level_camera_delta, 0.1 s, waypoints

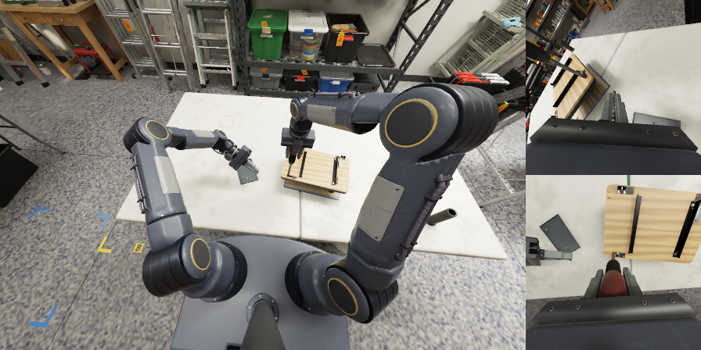R 120 548 431, -1 100 1, 99 1 -11, 35. L -31 694 451, 76 53 -38, -65 67 -36, 2. Base. Camera 798, 0 85 52, 100 0 0

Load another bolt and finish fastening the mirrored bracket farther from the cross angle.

R500503500500500500466 L506490498460468495498 B500500500
